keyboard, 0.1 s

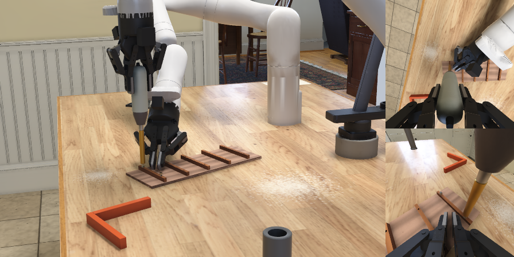R -93 420 1259, -10 57 -82, -99 0 12, 8. L -123 236 1241, 0 100 0, 84 0 55, 36. Camera 450, -1 27 96, 100 3 0

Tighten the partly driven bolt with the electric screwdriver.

L> d1 r2 s1 x10
